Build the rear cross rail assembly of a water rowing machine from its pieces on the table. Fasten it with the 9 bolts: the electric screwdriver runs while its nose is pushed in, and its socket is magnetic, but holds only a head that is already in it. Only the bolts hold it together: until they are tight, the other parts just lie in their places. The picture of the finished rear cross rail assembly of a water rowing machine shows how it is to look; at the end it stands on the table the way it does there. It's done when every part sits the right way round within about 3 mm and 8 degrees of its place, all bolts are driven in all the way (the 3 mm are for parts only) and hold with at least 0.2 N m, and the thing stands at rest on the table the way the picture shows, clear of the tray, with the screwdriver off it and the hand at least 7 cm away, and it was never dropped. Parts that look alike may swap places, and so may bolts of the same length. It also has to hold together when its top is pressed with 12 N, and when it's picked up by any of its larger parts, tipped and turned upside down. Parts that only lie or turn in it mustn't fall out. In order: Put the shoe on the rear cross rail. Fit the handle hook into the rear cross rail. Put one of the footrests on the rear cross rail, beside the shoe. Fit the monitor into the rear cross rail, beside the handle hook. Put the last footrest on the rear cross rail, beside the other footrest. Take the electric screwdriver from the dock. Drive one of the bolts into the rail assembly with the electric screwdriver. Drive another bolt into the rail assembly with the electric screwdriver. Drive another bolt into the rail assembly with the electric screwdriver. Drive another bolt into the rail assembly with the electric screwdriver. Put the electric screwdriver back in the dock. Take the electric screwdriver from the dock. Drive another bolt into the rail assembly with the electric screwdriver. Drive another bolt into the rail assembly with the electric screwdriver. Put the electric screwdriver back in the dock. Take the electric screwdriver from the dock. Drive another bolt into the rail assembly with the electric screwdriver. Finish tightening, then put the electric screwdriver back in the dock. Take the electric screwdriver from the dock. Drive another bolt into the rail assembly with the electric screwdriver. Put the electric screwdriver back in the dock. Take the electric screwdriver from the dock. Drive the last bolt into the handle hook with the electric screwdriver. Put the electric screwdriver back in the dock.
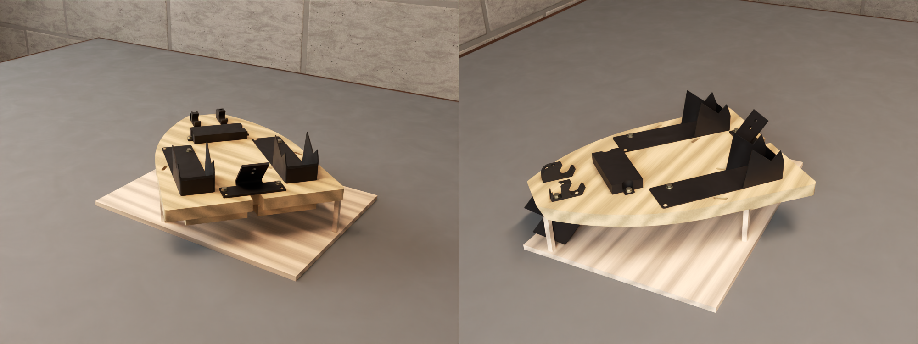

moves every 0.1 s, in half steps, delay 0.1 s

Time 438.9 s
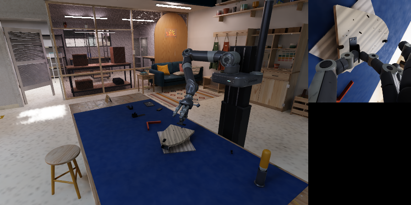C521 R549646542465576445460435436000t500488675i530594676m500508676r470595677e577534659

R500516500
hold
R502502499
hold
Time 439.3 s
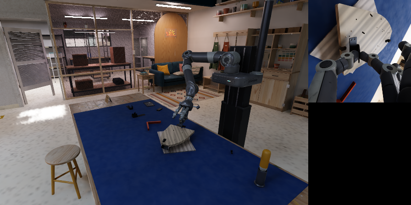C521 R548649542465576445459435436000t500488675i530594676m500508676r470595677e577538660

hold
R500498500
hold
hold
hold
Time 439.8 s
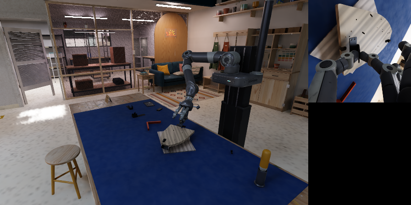C521 R549649542465576445459435436000t500488675i530594676m500508676r470595677e577538660

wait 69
Rm500485493
hold
hold
hold
hold
hold
hold
hold
hold
hold
hold
hold
hold
hold
hold
hold
hold
hold
hold
hold
hold
hold
hold
hold
hold
hold
R500500500498500501500
R500502500
R500506503497500503500
R500510503495500504500
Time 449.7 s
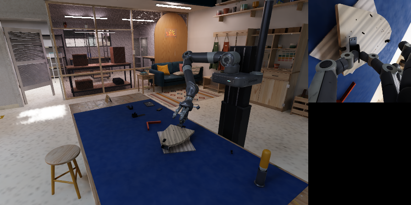C521 R548649542464575444460434436000t500488675i530594676m500508676r470595677e578540660

R501512502493498504500
R501514502
R501514502
R502512499
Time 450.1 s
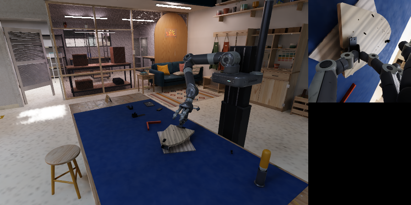C521 R549652542463572441462431439000t500488675i530594676m500508676r470595677e581546664

R500510500
R500508500
R500506497
hold
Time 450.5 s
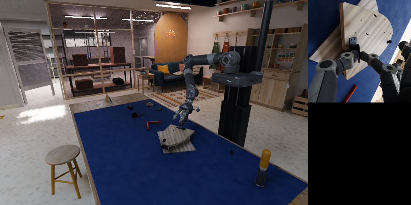C521 R549654542463572441462431439000t500488675i530594676m500508676r470595677e581548664

R500502500
hold
hold
hold
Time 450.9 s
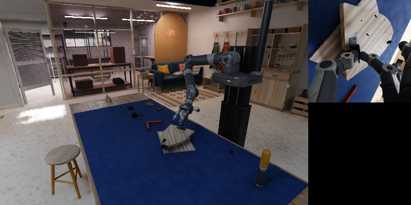C521 R549654542463572441462431439000t500488675i530594676m500508676r470595677e581548663

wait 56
Rt500508497
hold
hold
hold
hold
hold
hold
hold
hold
hold
hold
hold
hold
hold
hold
hold
hold
hold
hold
hold
hold
hold
hold
hold
hold
hold
hold
hold
hold
hold
hold
hold
hold
hold
hold
hold
hold
hold
hold
hold
hold
hold
hold
hold
hold
hold
hold
Rm500486494
Rt500503499m500494498
Rt500499500m500501500
Rt500498500m500502500
R499502498t500498500
hold
Ri500502499m500501500r500502499
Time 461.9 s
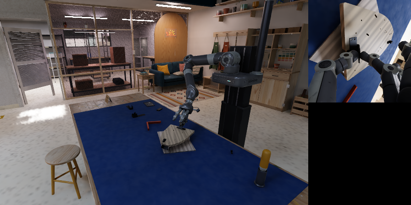C521 R549655542463572441462431439002t500485675i530594676m500510677r470595677e581548663

R501498502
R501496504
R505488509
R510480515i500502499r500502499e517484517
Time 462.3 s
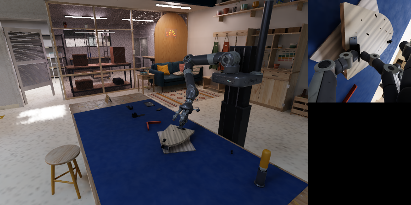C521 R549653543463572441462431439003t500485675i530596675m500511677r470596676e582547664

R516472523i500512494m500501500r500512494
R517466530i500515492m500502500r500515492
R516468528t500499501i500518489m500502501r500516490
R512476521i500516489m500502501r500512491
